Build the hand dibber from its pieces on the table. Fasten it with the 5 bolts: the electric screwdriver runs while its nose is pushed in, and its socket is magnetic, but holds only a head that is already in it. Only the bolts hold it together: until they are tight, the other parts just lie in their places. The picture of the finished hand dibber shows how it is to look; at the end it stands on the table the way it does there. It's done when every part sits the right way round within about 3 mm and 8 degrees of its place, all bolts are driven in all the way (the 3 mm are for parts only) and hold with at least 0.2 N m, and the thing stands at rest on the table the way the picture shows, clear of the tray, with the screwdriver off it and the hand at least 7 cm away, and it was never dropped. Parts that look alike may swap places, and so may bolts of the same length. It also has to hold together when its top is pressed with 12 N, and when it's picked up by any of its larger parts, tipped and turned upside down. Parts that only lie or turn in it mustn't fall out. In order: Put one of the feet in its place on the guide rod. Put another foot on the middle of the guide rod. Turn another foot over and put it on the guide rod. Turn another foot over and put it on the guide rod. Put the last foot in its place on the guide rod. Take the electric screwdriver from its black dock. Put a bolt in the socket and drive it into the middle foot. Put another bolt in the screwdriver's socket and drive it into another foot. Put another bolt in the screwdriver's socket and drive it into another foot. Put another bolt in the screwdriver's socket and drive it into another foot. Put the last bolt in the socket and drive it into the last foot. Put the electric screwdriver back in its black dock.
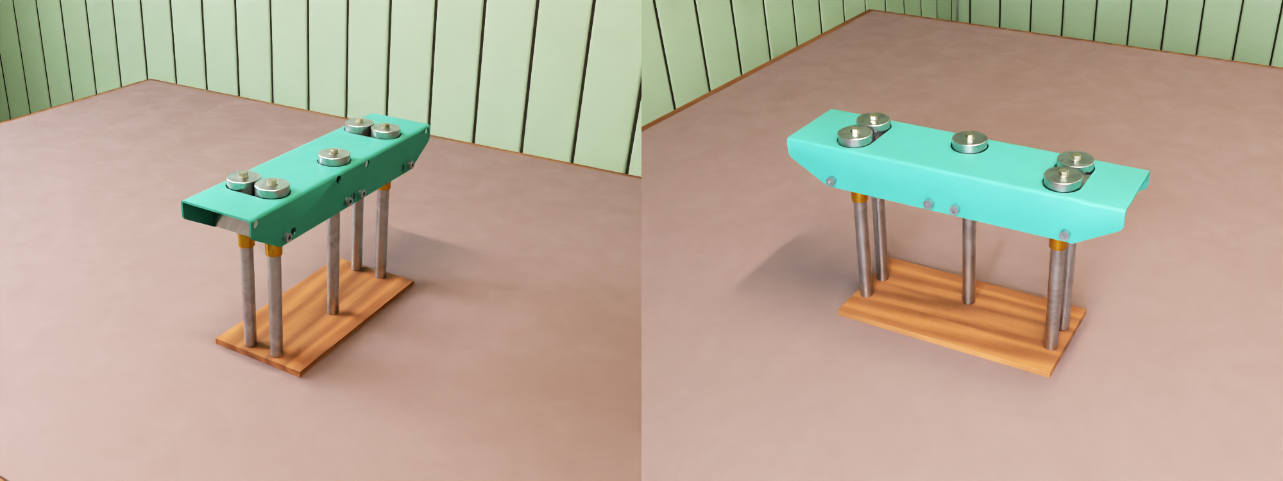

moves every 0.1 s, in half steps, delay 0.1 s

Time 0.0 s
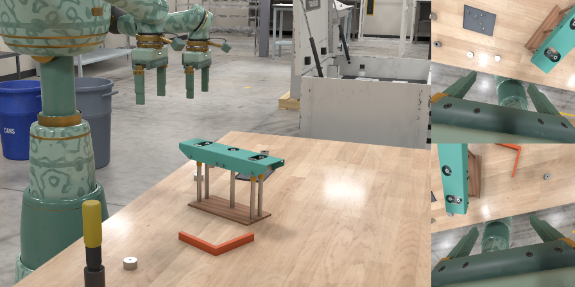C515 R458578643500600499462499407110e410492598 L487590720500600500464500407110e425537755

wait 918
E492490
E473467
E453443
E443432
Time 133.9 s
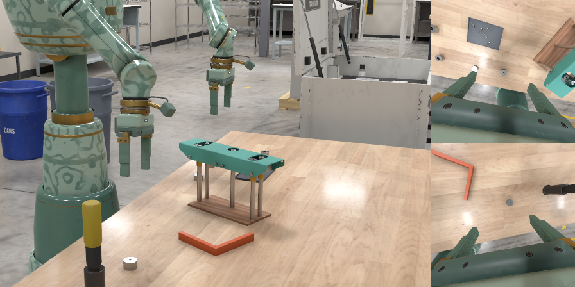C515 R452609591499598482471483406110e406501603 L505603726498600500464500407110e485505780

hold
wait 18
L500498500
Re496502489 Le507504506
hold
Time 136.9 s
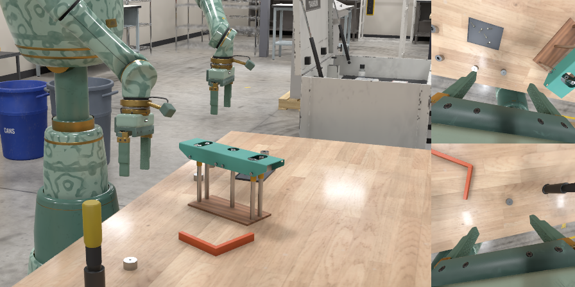C515 R452609591498598482471483406110e403503598 L504603726499600500464500407110e488510784

Re490512485 Le508516510
Re488512485 Le508516510
Re488514485 Le511516511
Re488516485 Le511518511
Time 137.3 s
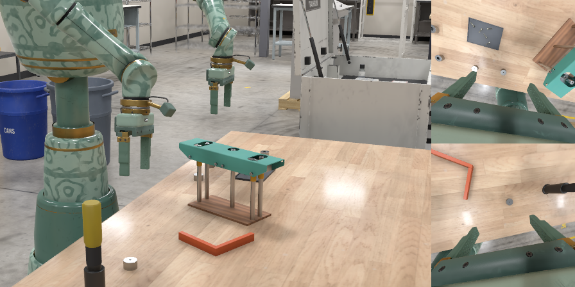C515 R452609591498598482471483406110e401506595 L505603726499600500464500407110e490513787

Re488516485 Le509520512
Re486516486 Le511518511
Re486518486 Le510520509
Re487520488 Le510520509
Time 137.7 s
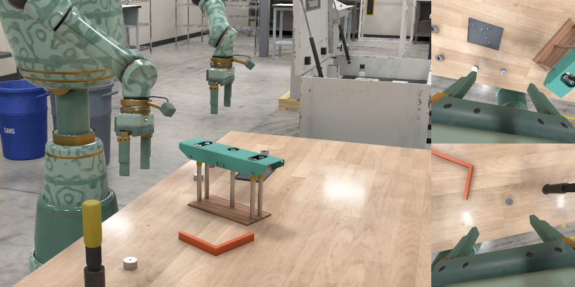C515 R452609591498598482471483406110e398509592 L505603726499600500464500407110e492517789

Re487520488 Le510520509
Re487522488 Le510522509
Re485524489 Le510522509
Re485524489 Le510522509
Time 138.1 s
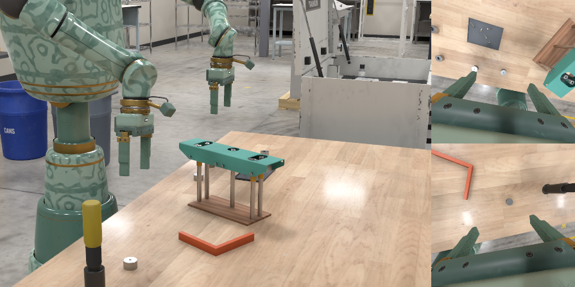C515 R452609591498598482471483406110e395514589 L505603726499600500464500407110e494521792

R500498500e487526490 Le511522506
Re487526490 Le511522506
Re487526490 Le511522506
Re488528492 Le511522506
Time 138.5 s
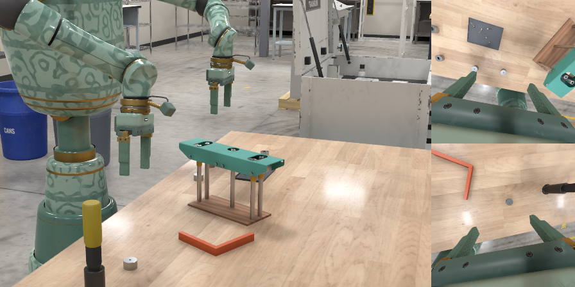C515 R452609591498598482471483406110e392520587 L505603726499600500464500407110e496526794

Re488528492 Le511522506
Re488530492 Le513522506
Re490530491 Le512522504
Re491530493 Le512522504
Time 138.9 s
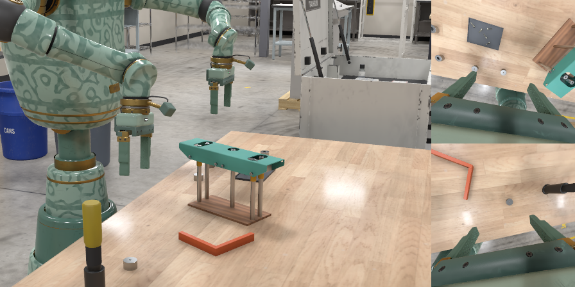C515 R452609591499598482471483406110e389526585 L505603726499600500464500407110e498531795

Re491530493 Le512522504
R500500500e491530493 Le512520502
Re493530494 Le512520502
Re493528494 Le512518502
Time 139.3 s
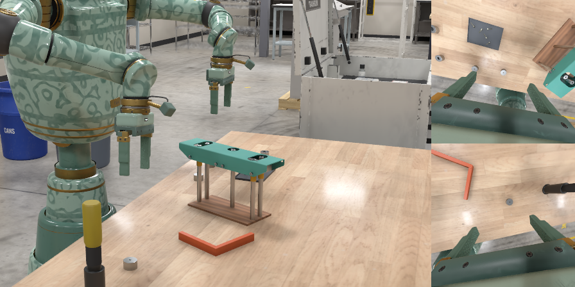C515 R452609591498598483471483406110e387532584 L505603726499600500464500407110e500535797

Re493530494 Le511518500
Re494528496 Le509516501
Re496526495 Le509516501
Re497526497
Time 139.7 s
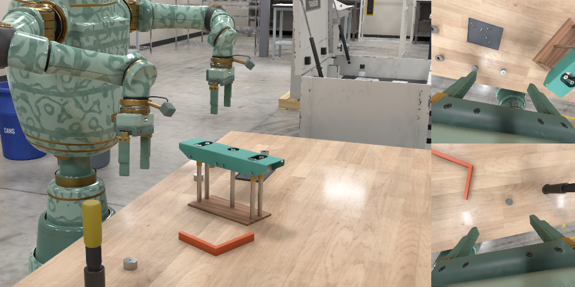C515 R452609591498598483471483406110e385539583 L505603726499600500464500407110e502539797

Re497526497 Le508516499
Re499524496
Re499524496
R500500500e499522496 L500500500
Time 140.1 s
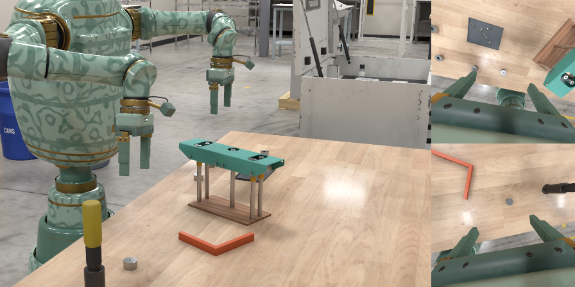C515 R452609591498598482471483406110e384544582 L505603726499600500464500407110e504542798

hold
Re499520498
hold
R498504501e499518498
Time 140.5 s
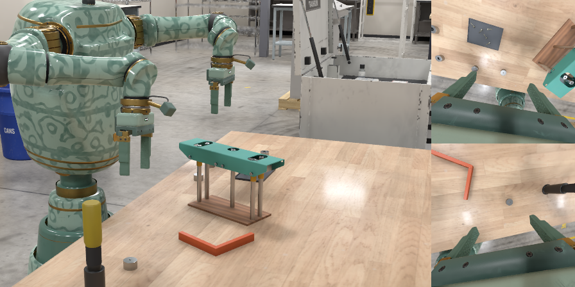C515 R452609591498598482471483406110e384548581 L505603726499600500464500407110e505544798

L500500500
Re499516498
L500500500
hold
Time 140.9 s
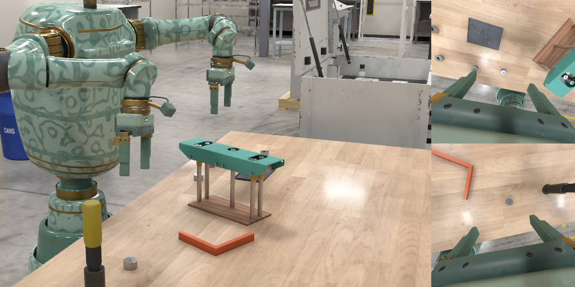C515 R452609591498598482471483406110e384551581 L505603726499600500464500407110e506546798

R500500500
hold
hold
hold
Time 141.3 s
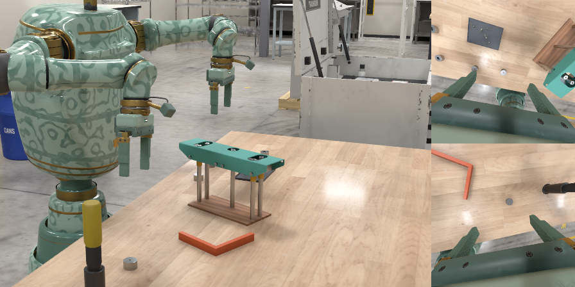C515 R452609591498598482471483406110e384552581 L505603726499600500464500407110e506546798

hold
hold
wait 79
R500498500500500500460 L498500501500500500460
R500502500500502500460 L498502501500500500460
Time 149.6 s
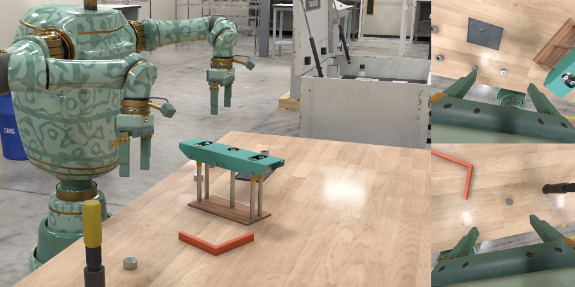C515 R452609591498598483471483406109e384552581 L505603726499600500464500407108e506546798

R499506498502502499460 L496506501500500500463
R498520490504506499500 L490520502
R496540480505512496500 L482538503
R495560472507518495500 L474556504
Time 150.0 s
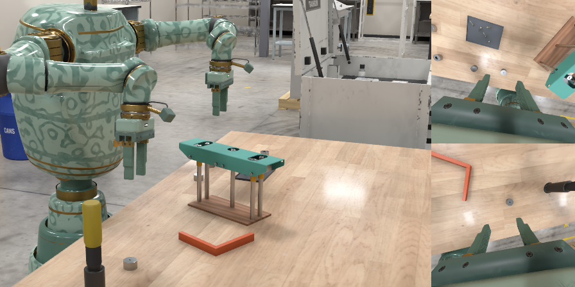C515 R452613589498599484467485407056e383552581 L503606726499600500464500407056e506547798

R495576465511522496500 L468570506499502498500
R494584462511524496500 L465578505
R493590460511526496500 L465582503499500498500
R496586463511524496500 L464582501
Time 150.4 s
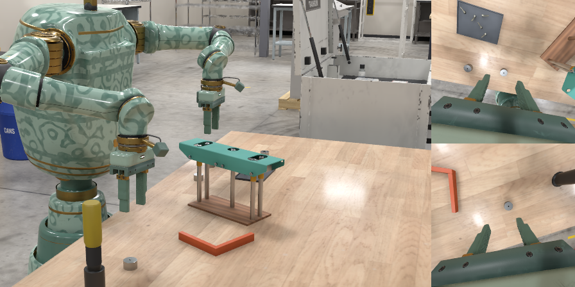C515 R451630582499600492452493413056e382556581 L497622727499600500463500407056e506556798

R496578469509520496500 L464580501
R496564478506514498500 L467576502
R497552488504508499500 L469574504
R500532494 L480562504499500498500
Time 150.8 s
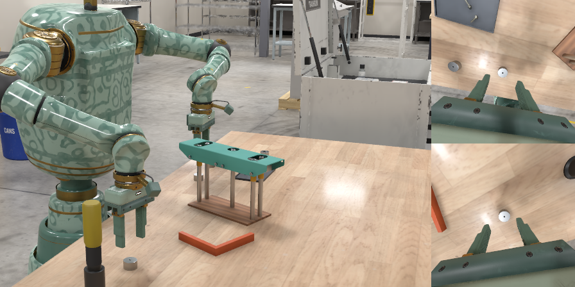C515 R450645576499600499440499420056e385561581 L489640727500600501464500407056e505567796

R499516498499502498500 L490548502
R498506501 L494532502
L498516501
hold
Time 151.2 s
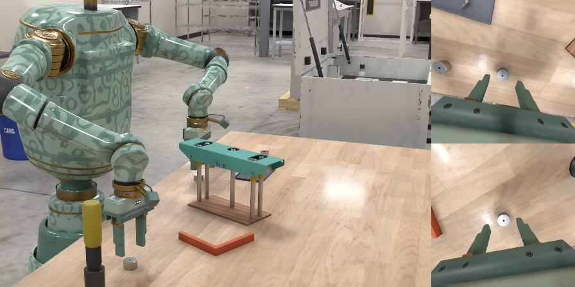C515 R450649575500600499439500420056e386562582 L487649728500600500464501407056e503575795

L500500500
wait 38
L500500500500500500490
L501502502
L501504502
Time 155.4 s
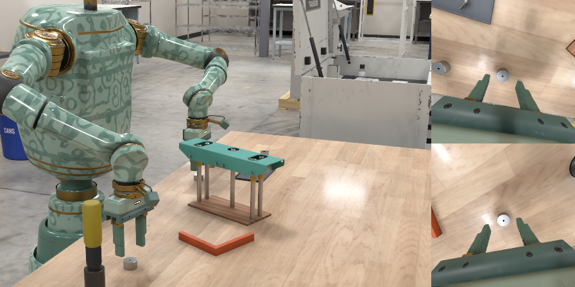C515 R450649575500600499439500420056e386562582 L487650728500600500464500407054e503575795

L501514502
L501524502
L501526502
L501522502
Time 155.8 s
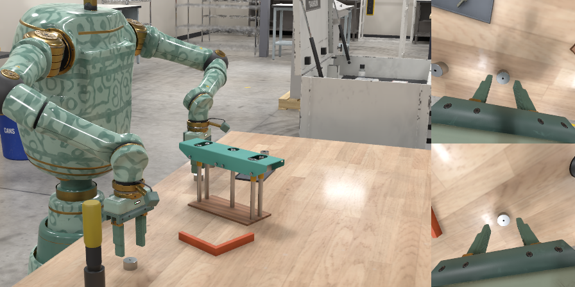C515 R450649575500600499439500420056e386562582 L487653728500600500464500407046e503577795

L500518500
L500510500
hold
hold
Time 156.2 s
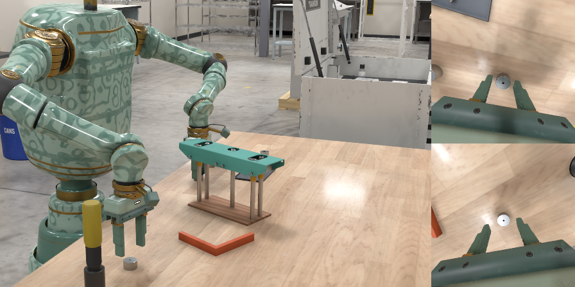C515 R450649575500600499439500420056e386562582 L488657728500600500464500407046e502579795

L498500501500500500460
L500500500500500500460
L500500500500500500460
L500498500500500500490
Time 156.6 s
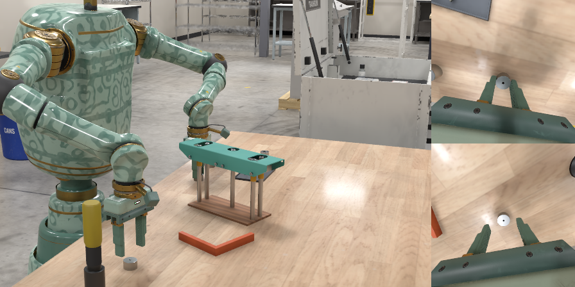C515 R450649575500600499439500420056e386562582 L488657728500600500464500407030e502579795

L500498500500500500490
L500500500500500500490
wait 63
L498498501
L498496501
L500490500
L499478498500502500500
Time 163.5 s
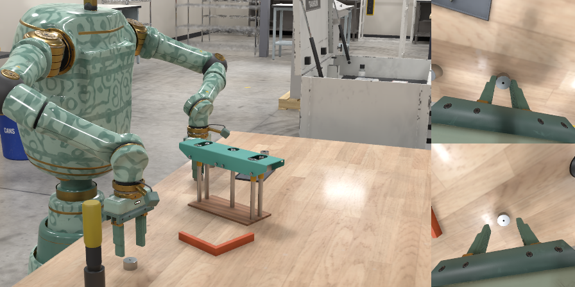C515 R450649575500600499439500420056e386562582 L488657728500600500464500407030e502579795

L499462496500506500500
L500444489500518500500
L501430480500530500500
L502418467500544500500
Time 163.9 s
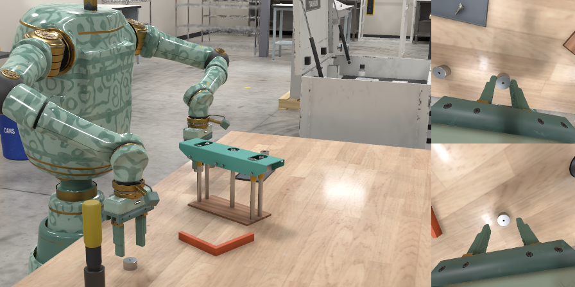C515 R450649575500600499439500420056e386562582 L488647726500600500455500411030e504575795

L501412459500554500500
L500410457502558499500
L499406460502560499500
L499406460500560500500e512452461
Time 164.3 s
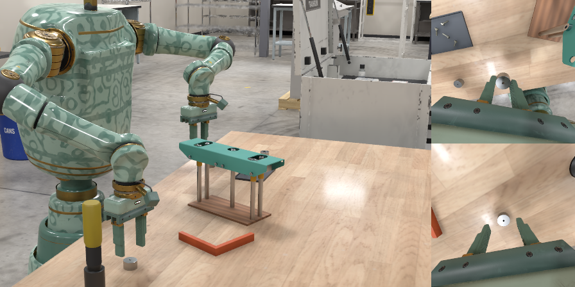C515 R450649575500600499439500420056e386562582 L488628718501600500423501436030e508564787

L500408457500560500500
L500418451500560500500
L497430443500560500500
L498454430500560500500
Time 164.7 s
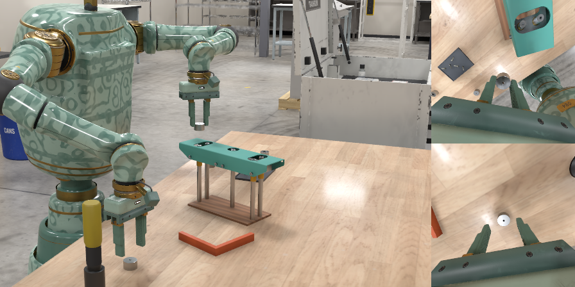C515 R450649575500600499439500420056e386563581 L489609708501600500403501476030e510553778

L499474416500560500500
L503490409500560500500e491522411
L504498406498558501500
L503506415497552499500
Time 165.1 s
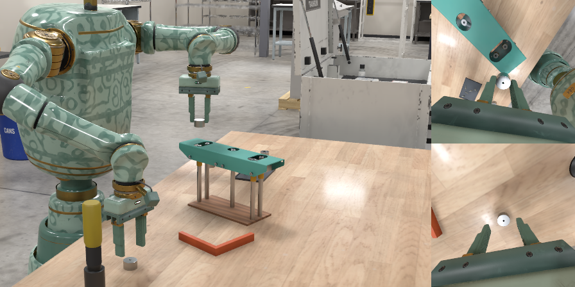C515 R450649575500600499439500420056e386562582 L489604690500600501402500521030e510552761

L500514429497542499500
L499522453497526499500
L499526477499514498500
L502520493
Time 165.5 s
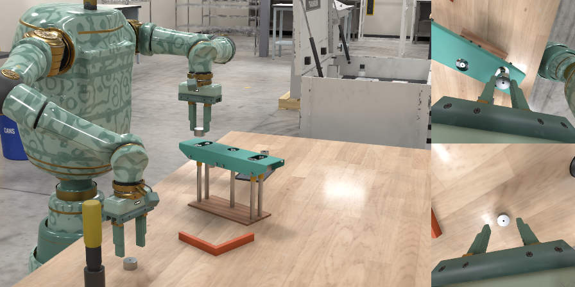C515 R450649575500600499439500420056e386562582 L490608677500600501412500547030e506558746

L499512498
hold
hold
hold
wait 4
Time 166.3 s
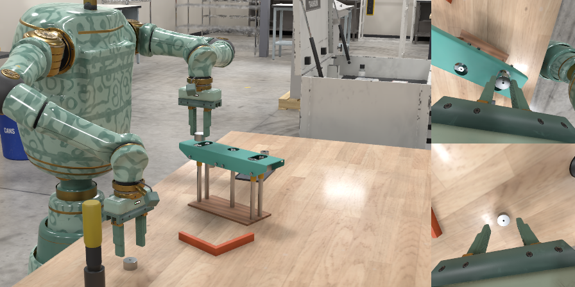C515 R450649575500600499439500420056e386562582 L490610676500600500412500548030e505561745

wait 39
L498500501
L498502501
L498504501
L499506503
L499508503
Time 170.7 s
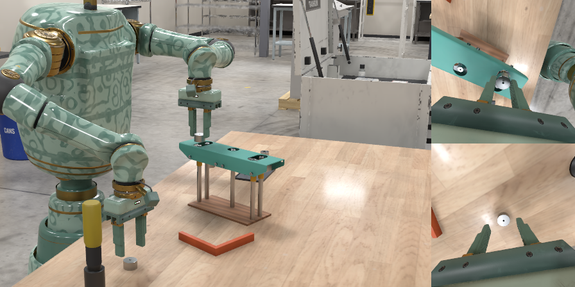C515 R450649575500600499439500420056e386562582 L490611676501600500412500548030e505561745

L498510501
L497510499
L500506500
L501502502
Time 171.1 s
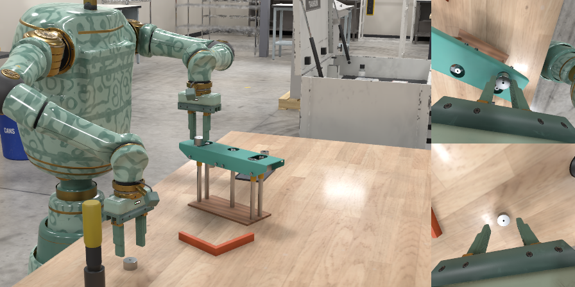C515 R450649575500600499439500420056e386562582 L489613676500600501412500548030e505563745

L501502502
L498502501
hold
L498500501
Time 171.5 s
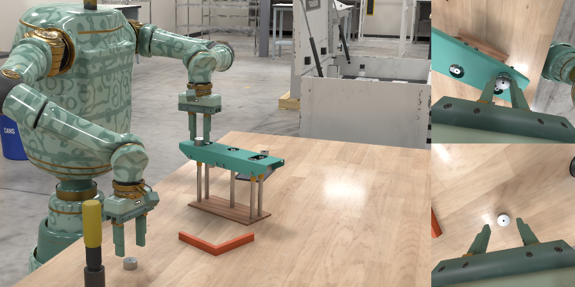C515 R450649575500600499439500420056e386562582 L490614676500600500412500548030e505563746

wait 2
L498502501
L498504501
L499508503
L498510501
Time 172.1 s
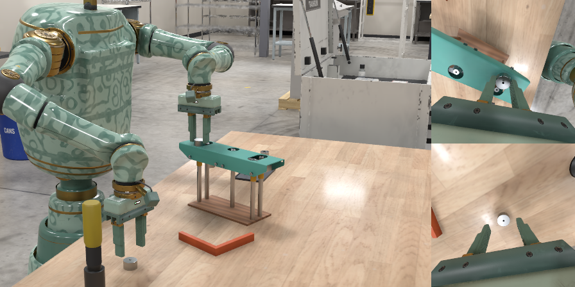C515 R450649575500600499439500420056e386562582 L489615676501600500412500548030e505564746

L498508501
L498506501
L498504501
hold
hold
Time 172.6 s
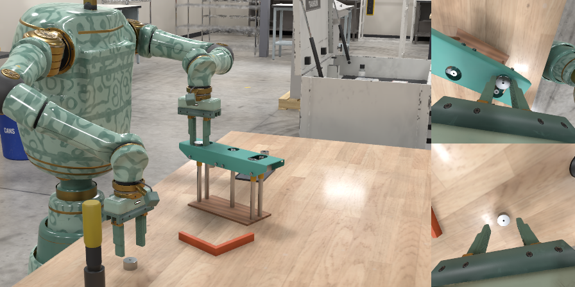C515 R450649575500600499439500420056e386562582 L489617676501600500412500548030e505565746

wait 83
R500500500500500500490
R500504500
R500508500
R498518501
R496526501
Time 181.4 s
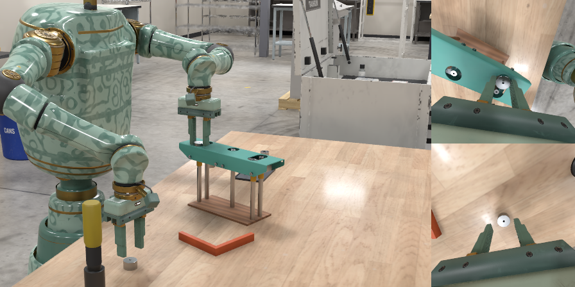C515 R450650575500600499439500420046e386563582 L489617676501600500412500548030e505565745

R498526501
R498520501
R501512502
R500506500
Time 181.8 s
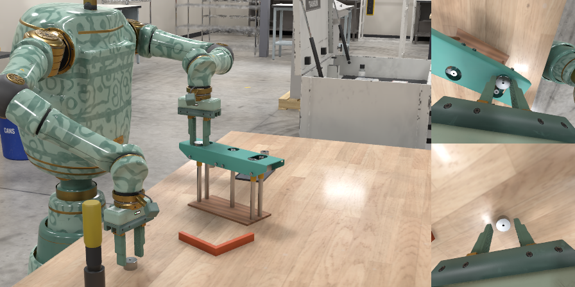C515 R450655575500600499439500421046e388565582 L489617676501600500412500548030e505565745

hold
hold
R498500501500500500460
R498500501500500500460
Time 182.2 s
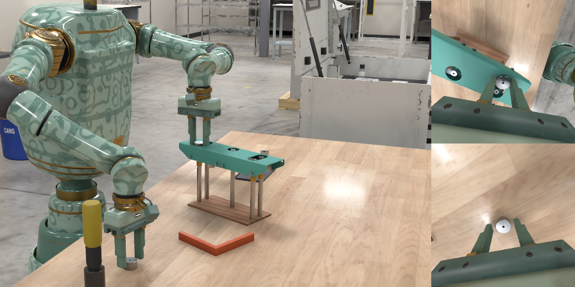C515 R450656575500600499439500420046e388565582 L489617676501600500412500548030e505565746

R500500500500500500460
R500498500500500500490
R500498500500500500490
R500498500500500500490
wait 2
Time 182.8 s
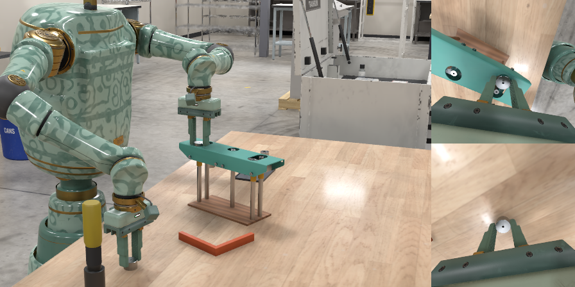C515 R450656575500600499439500420030e388565582 L489617676501600500412500548030e505565746

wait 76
L498504501500500500514
R500496500 L498504501500500500508
R500492500
R501482502 L502500499
R504468505500498500500 L503496501500500500518
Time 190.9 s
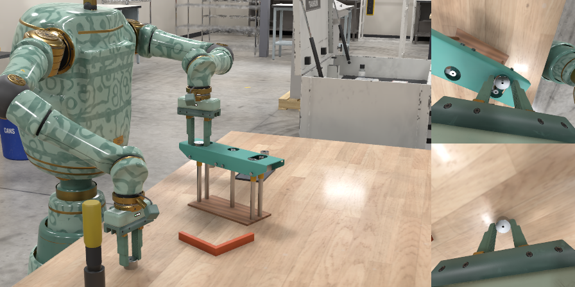C515 R450656575500600499439500420030e388565582 L489617676500600500412500548038e505565745

R514454518500492500500 L504486505e505500507
R522446534500486500500e505480496 L505476513
R534444553500480500500 L515474533500498500500
R547446570500474500500 L527474552
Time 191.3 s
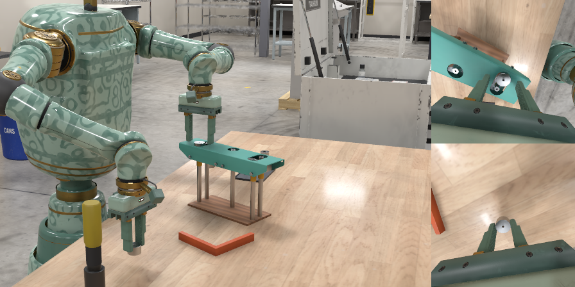C515 R452647579501600499444500417030e387562581 L490614677500600500412500548056e506565747

R552448578501470502500 L536478570500498500500
R552448576501470502500 L539480582500498500500
R552450576500472500500 L543484586500498500500
R553450576500470500500 L544488590500498500500
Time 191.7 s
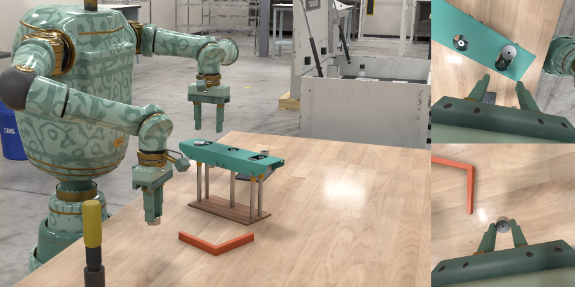C515 R463636594500600499462499407030e396560581 L497609691501600500412501547056e509561761

R551450575500470500500 L544502590500496500500e497510591
R547450576502470499500 L544514590
R548452578502472499500 L541524589503498501500
R552450578500470500500 L541530587503498501500
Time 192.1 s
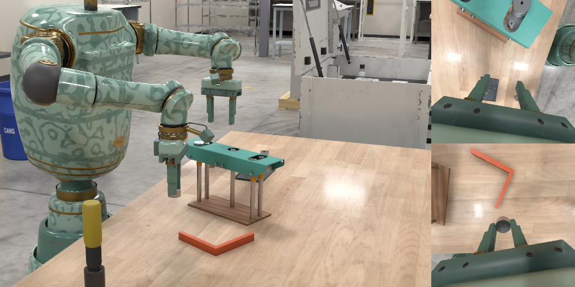C515 R474625610501600499484499401030e408557584 L507609711501600499411501545056e509562782

R552448576500470500500 L540532585
R550446577500472500500 L540534585500496500500
R549446575500472500500 L540534585
R552450576500470500500 L541534587
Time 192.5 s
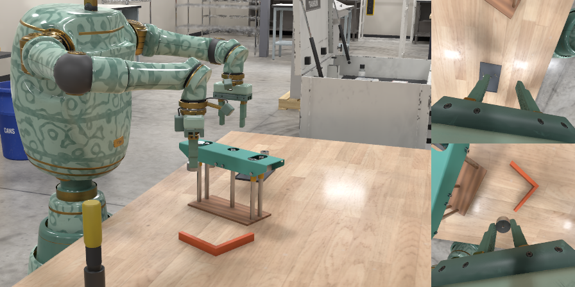C515 R485614627501600499506499400030e424552590 L516616729500600500410500543056e504566800

R555458579502470499500 L543534586502498499500
R555466579502470499500 L541534583502496499500
R556478581500470500500 L539532583
R557488585499472498500 L540530585499496498500
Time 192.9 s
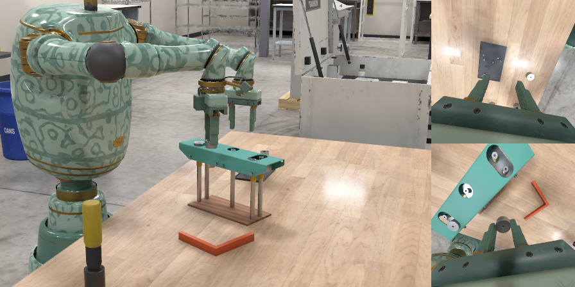C515 R497605644500600500529500404030e440548601 L525624748500600500409500541056e496569813

R553500580499474498500 L543532586
R543510567501478497500 L541532583500498500500
R531520546501484497500 L541532583502498499500
R518528523501490497500 L540532579501496497500
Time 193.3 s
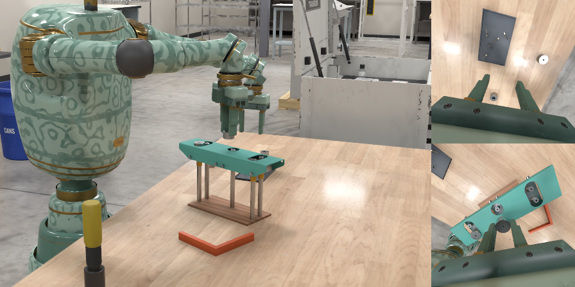C515 R508604661500600500547500412030e453549616 L534631767500600500408500540056e489569822

R508524510 L539534582
R501514504500500500500 L539536583500498500500
R500504500 L537538578500498500500
L533542567
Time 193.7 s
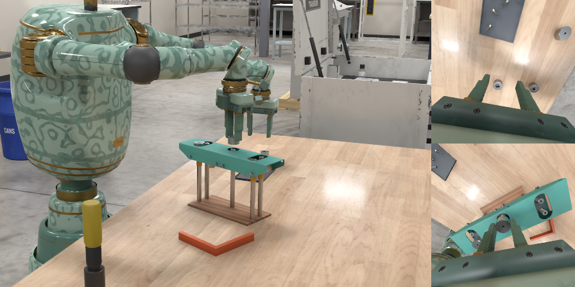C515 R511609664501600500551500414030e455552619 L543639784500600500407500538056e486570826

L521538543501498497500
L511536522
L504526509
L501514502
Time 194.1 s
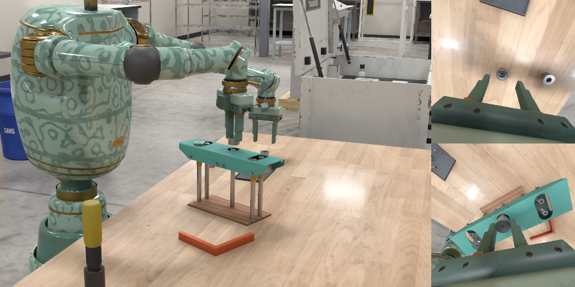C515 R511609664501600500551500414030e455553619 L548648795500600500407500537056e486573825

hold
L497500499500500500500
hold
hold
L500500500
